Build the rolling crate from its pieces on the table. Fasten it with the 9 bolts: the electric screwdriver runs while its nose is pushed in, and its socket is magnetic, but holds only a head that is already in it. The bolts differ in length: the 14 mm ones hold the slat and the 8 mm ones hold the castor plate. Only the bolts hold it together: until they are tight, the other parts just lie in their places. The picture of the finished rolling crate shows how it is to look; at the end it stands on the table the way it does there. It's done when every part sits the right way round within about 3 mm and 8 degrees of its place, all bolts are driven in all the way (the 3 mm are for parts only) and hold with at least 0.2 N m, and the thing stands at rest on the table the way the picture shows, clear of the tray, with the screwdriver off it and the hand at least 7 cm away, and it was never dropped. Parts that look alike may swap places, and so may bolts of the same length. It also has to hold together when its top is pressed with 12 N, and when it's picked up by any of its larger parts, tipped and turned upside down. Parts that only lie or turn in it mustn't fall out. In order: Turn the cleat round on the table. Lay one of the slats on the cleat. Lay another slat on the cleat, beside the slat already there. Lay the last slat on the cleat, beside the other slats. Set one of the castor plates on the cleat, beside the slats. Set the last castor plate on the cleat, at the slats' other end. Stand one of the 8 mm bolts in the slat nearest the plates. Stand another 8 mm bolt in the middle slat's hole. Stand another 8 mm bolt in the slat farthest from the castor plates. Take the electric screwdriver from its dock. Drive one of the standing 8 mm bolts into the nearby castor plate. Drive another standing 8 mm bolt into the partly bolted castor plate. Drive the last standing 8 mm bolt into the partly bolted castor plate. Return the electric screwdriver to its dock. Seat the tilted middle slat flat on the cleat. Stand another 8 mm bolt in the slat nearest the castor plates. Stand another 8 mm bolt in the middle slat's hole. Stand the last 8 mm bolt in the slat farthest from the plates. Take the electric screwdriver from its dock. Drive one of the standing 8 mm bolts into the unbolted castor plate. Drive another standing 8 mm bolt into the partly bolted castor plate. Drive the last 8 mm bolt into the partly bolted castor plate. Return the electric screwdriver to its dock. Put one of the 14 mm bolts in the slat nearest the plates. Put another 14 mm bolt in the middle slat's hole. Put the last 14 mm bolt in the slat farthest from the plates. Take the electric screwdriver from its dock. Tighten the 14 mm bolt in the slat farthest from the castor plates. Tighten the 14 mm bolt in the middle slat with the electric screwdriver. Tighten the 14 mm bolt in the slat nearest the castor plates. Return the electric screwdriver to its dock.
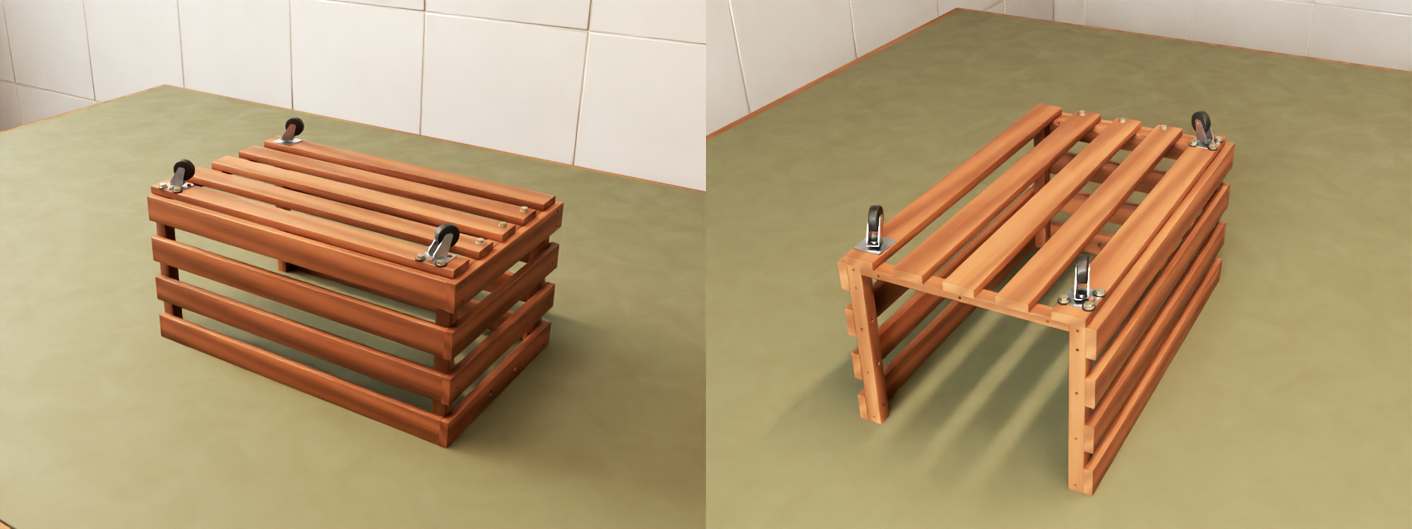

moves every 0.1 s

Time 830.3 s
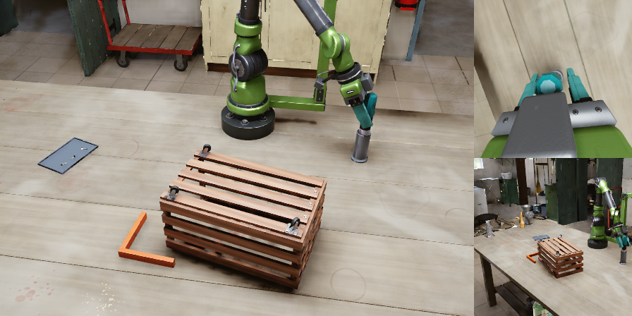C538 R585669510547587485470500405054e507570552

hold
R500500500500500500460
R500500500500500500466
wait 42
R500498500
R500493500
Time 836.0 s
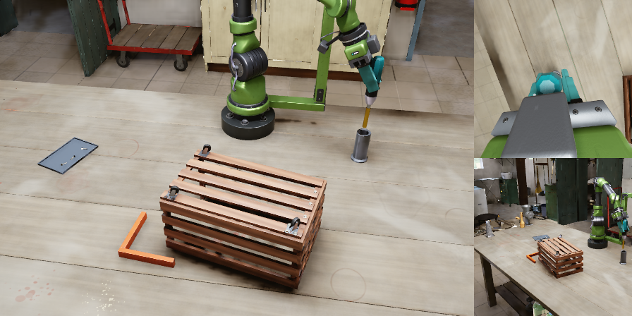C538 R584641508546587482466499406034e497570564

R483476474501511501500
R478478465501514502500
R475480458501515502500
R473483456501515501500
R472485456500515501500
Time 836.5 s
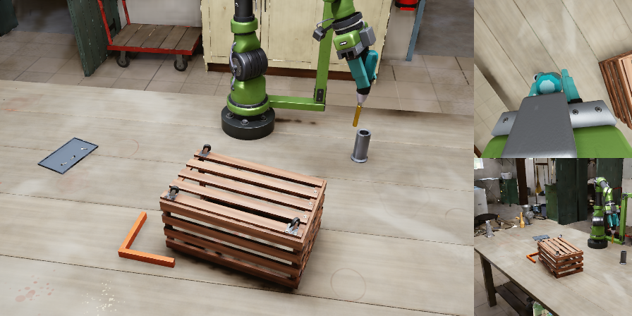C538 R572629488538589474443500418034e499570562

R473487456500515501500
R473490455500515501500
R473493454499514500500
R472494454499514500500
R472495455499515500500
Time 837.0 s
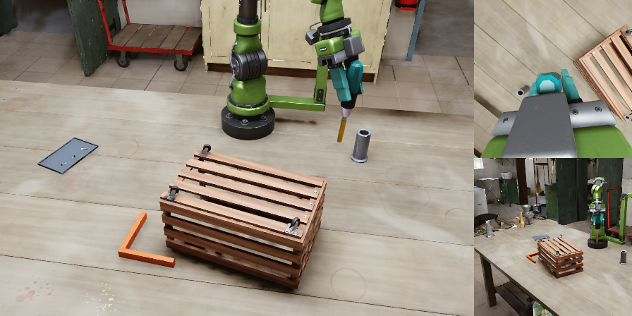C538 R556625463528589464422499437034e505570552

R473495455498515499500
R473496454497515499500
R474498455497515499500
R477502459497515498500
R480505466497514498500
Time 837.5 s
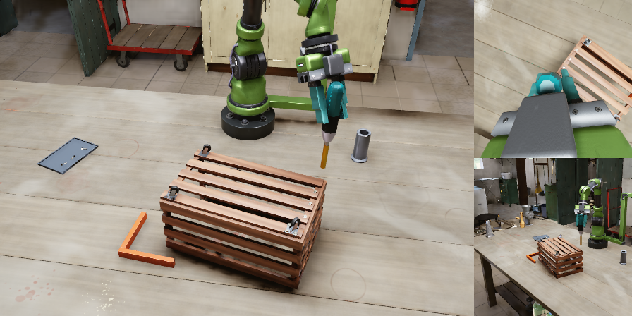C538 R542624438518587454407499462034e509571538

R486509476498511499500
R492511486498507499500
R497509494
R499506499500501500500
R500503500
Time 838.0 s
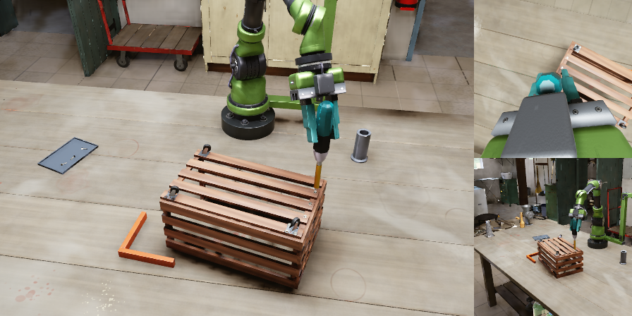C538 R538629430514585450404500473034e510573534

hold
hold
hold
R500499501
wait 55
R500501500
R500503500
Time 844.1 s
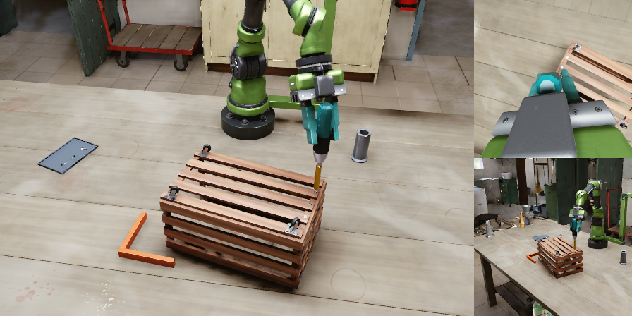C538 R538629430514586450404500473034e510573534

R500504501
R500504501
R500503500
R500502500
R500502500
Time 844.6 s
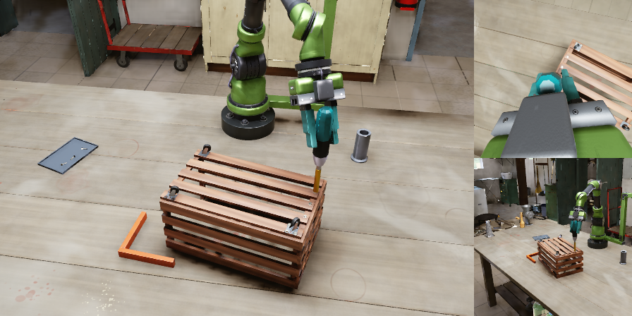C538 R538632430514586450404500473034e510573533

R500503500
R500504501
R500505501
R500506500
hold
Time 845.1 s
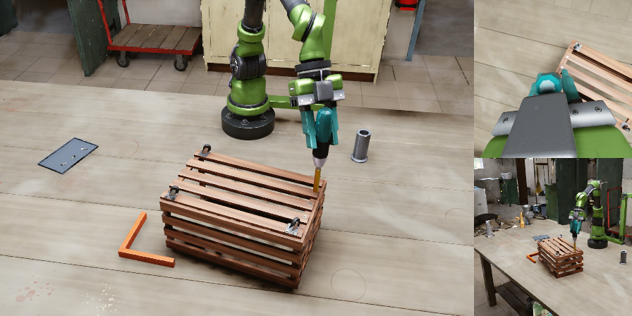C538 R538632430514585450404500473034e510573534

R500505500
hold
R501505500500500499500
hold
hold
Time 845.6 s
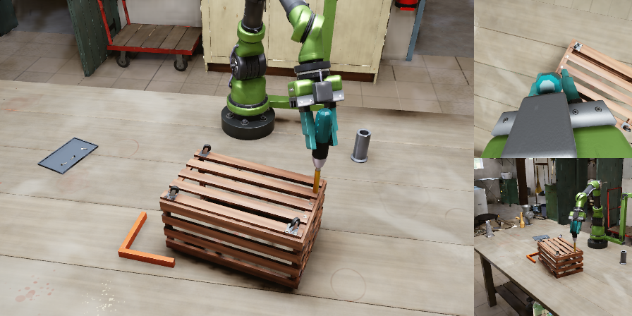C538 R538633430514585450404500474034e510573533

hold
hold
hold
hold
hold
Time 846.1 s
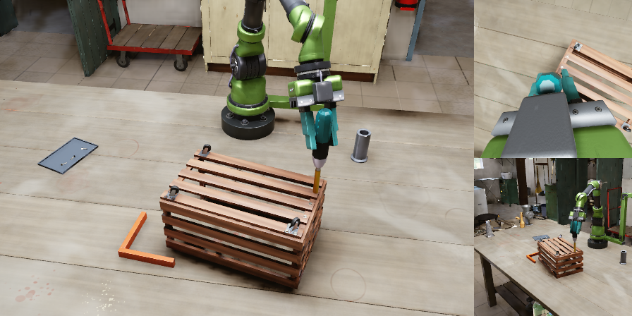C538 R538633430514585450404500474034e510573534

hold
hold
hold
hold
hold
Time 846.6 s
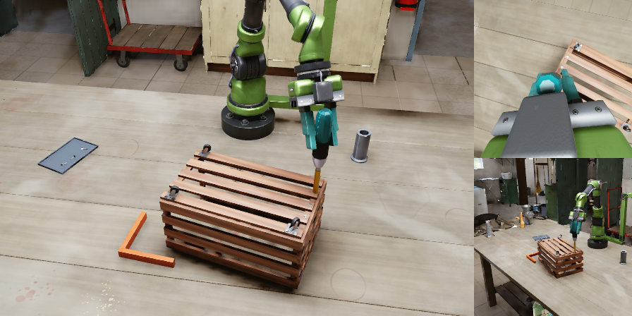C538 R538633430514585450404500473034e510573534

hold
hold
hold
hold
hold
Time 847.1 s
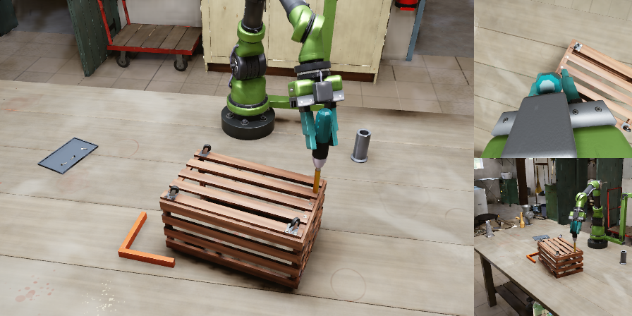C538 R538633430514585450404500474034e510573534

hold
hold
hold
hold
hold
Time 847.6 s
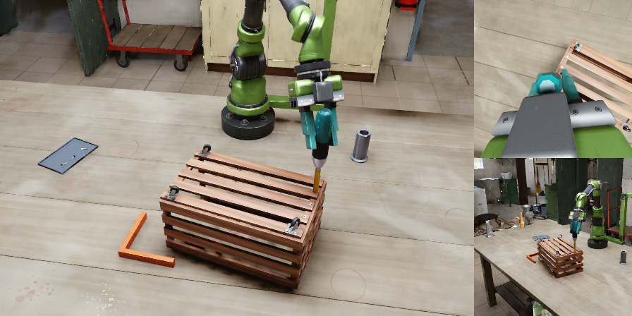C538 R538633430514585450404500474034e510573534

hold
hold
hold
hold
hold
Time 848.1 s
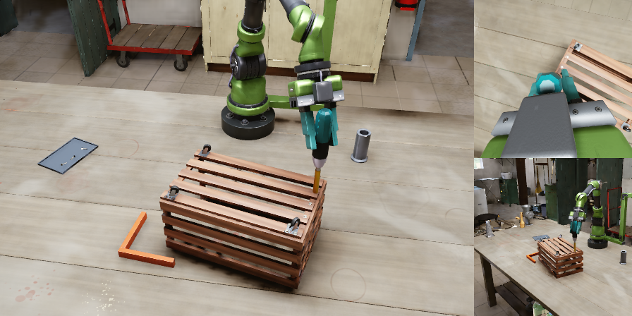C538 R538633430514585450404500473034e510573534

hold
hold
hold
hold
hold
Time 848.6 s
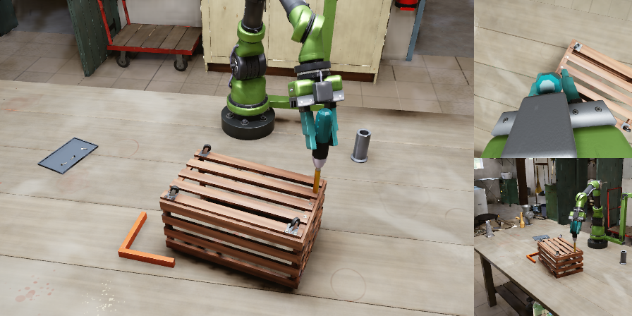C538 R538633430514585450404500474034e510573534

hold
hold
hold
hold
hold
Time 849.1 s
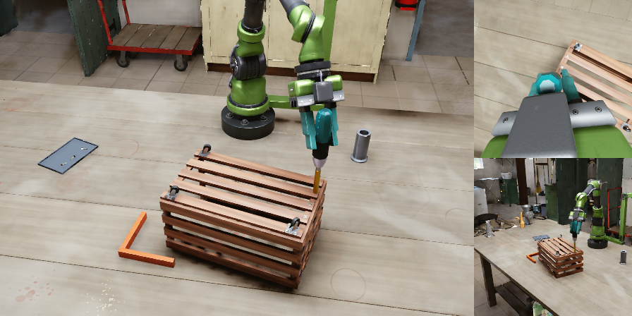C538 R538633430514585449404500474034e510573534

hold
hold
hold
hold
hold
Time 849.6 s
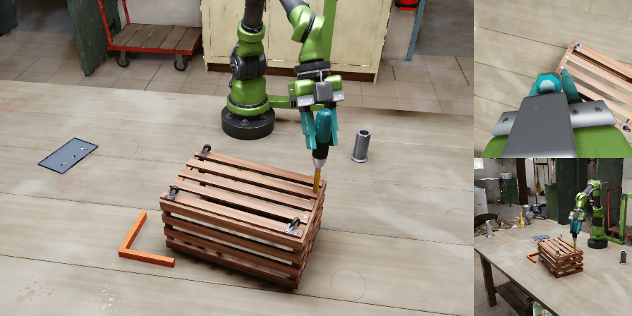C538 R538633430514585450404500473034e510573534

hold
hold
hold
hold
hold
hold
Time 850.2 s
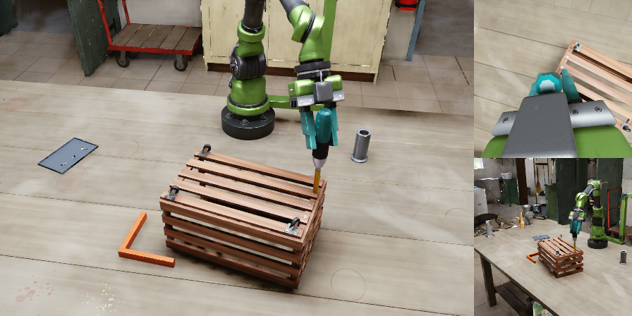C538 R538633430514585449404500474034e510573534

R501503500
R501501500
R501499501
R500497501
R500495500
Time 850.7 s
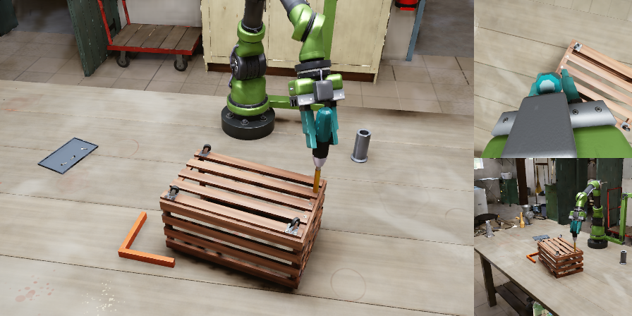C538 R538632430514585450404500474034e510573534

R500492500
R500491500
R500489500
R500491500
R500495500
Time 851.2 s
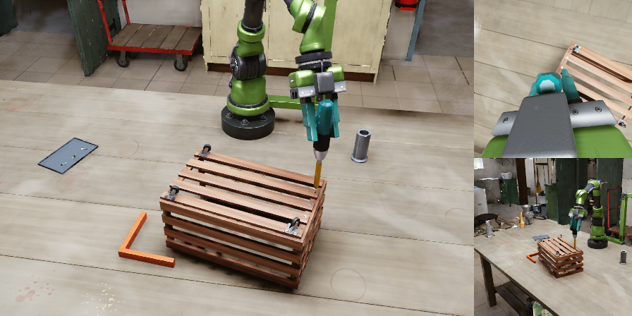C538 R538628430514585450404500474034e510573534

hold
hold
hold
hold
hold
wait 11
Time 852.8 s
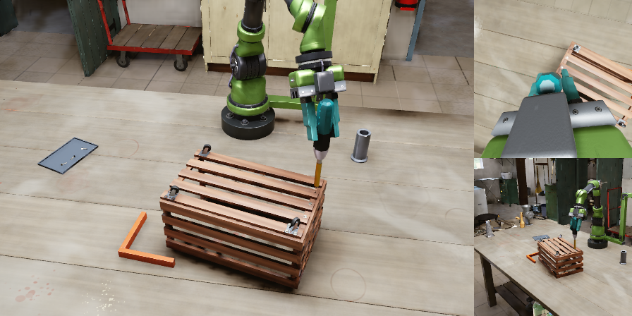C538 R538628430514585450404500474034e510573534

hold
hold
hold
hold
hold
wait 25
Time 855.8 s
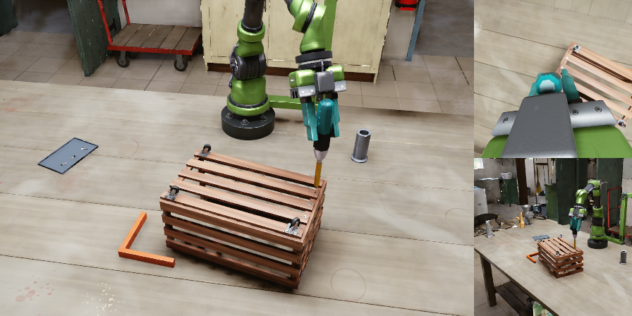C538 R538628430514585450404500474034e510573534

hold
hold
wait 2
R497495500500501500500
R493489500501502500500
R484485500501505500500
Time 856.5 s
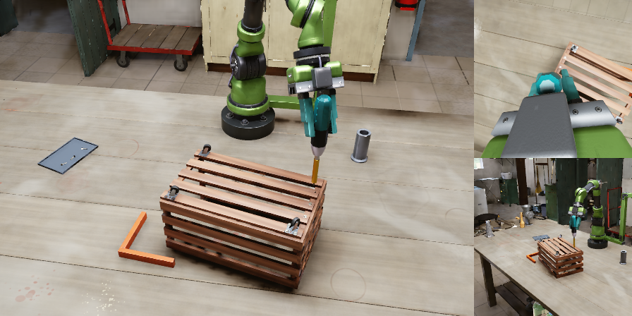C538 R536625430513586450403500476034e509572534

R473484500501507500500
R461486501501509500500
R452489501501511500500
R448491501501511500500
R447491502501511500500
